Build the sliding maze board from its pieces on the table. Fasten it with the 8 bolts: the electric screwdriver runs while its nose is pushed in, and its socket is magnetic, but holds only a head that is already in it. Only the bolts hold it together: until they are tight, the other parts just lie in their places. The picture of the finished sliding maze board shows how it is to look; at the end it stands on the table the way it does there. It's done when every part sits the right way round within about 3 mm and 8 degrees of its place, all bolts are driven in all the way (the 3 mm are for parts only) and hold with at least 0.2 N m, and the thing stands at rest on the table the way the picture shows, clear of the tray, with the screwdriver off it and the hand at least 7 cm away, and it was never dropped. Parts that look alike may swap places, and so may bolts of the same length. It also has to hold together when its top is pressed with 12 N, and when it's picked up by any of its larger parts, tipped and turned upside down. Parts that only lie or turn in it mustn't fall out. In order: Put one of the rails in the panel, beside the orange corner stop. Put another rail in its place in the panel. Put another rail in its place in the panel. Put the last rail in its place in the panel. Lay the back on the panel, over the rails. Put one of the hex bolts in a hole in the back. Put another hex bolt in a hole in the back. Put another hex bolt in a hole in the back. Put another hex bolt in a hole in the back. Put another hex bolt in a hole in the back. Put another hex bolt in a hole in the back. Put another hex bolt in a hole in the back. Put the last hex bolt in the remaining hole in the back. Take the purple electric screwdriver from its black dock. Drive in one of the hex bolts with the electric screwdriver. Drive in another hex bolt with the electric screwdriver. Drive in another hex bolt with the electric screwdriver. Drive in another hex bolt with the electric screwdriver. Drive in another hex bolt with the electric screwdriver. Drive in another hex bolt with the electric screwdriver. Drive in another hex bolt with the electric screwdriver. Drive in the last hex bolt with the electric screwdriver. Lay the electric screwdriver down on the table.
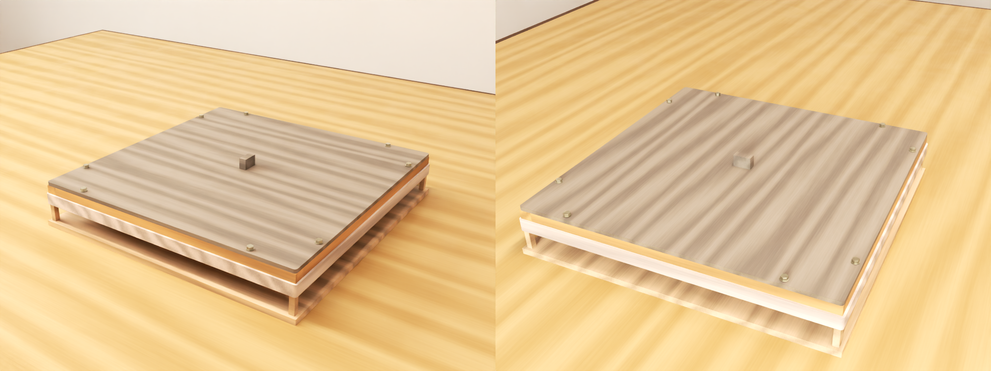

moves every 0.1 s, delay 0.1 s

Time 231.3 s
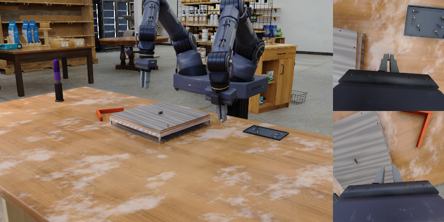C516 R474578604493600493444502583021e483479675 L548596544510598517577503436006e565492594

L462494492487500512500
L463494492486501512500
L463493492486501512500
L461493492486501512500
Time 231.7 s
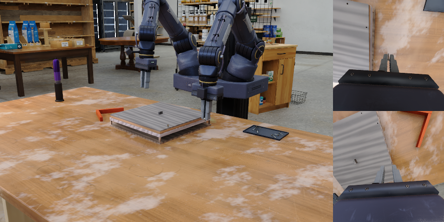C516 R474578604493600493444502583021e483479675 L531594540493600496576503435006e565488598

L460492491486501512500
L458492491485501512500
L459492492486500511500
L457492492486500511500
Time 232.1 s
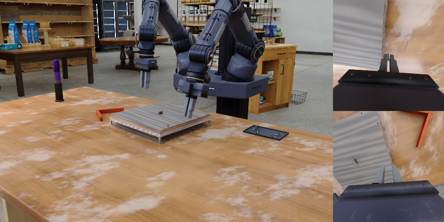C516 R474578604493600493444502583021e483479675 L513591536476594476575502434006e562486602

L455492491486501511500
L454494490487501511500
L457497491488501510500
L465503494491501507500
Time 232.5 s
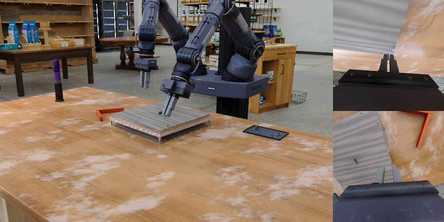C516 R474578604493600493444502583021e483479675 L493589531461583459574501432006e555491603

L474508496494500505500
L485511498496500503500
L494513500
L500508500
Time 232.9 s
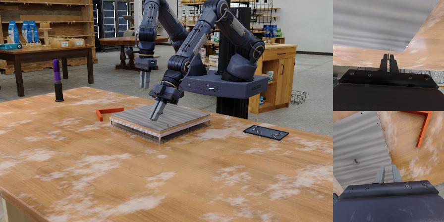C516 R474578604493600493444502583021e483479675 L486593530458578454574500432006e550497603

hold
hold
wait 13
L501499501
L502499501
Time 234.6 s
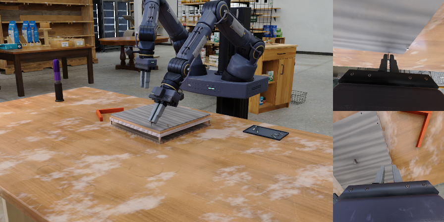C516 R474578604493600493444502583021e483479675 L486594530458578454574500432006e550497603

L503499501
L502500500
L501501500
L501502500
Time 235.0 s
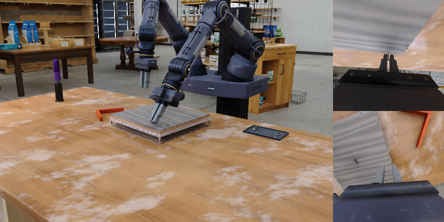C516 R474578604493600493444502583021e483479675 L487595530458578454574500432006e550497602

hold
L501501501
hold
L501502501
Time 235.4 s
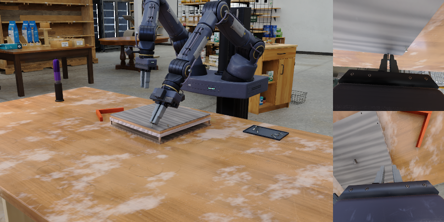C516 R474578604493600493444502583021e483479675 L487595530457578454574500432006e550497602

L501503501
L501499501500500500500
hold
hold
hold
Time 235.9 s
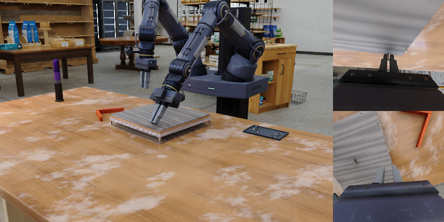C516 R474578604493600493444502583021e483479675 L487595530457578454574500432006e550497602

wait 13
L500500501
L499500501501500499500
L498501502
L499501501500500500500
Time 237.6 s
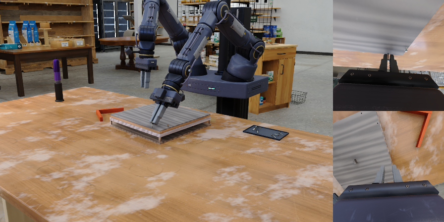C516 R474578604493600493444502583021e483479675 L486595530458578454574500432006e549498602

L500499500
hold
hold
L501499500
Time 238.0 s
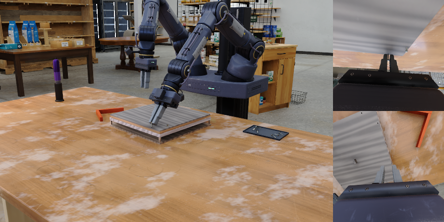C516 R474578604493600493444502583021e483479675 L486595530458578454574500432006e550498602

L502499501
hold
L501499502
hold
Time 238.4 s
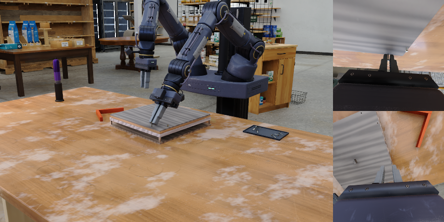C516 R474578604493600493444502583021e483479675 L487595530458578454574500432006e550498602

L500499502
L499499501
hold
hold
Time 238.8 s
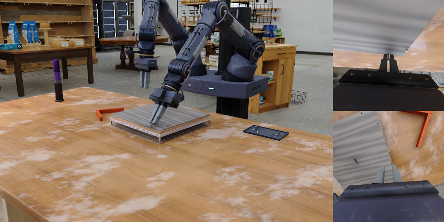C516 R474578604493600493444502583021e483479675 L486596530458578454574500432006e549498602

hold
L501500501
L501501501
L501502501
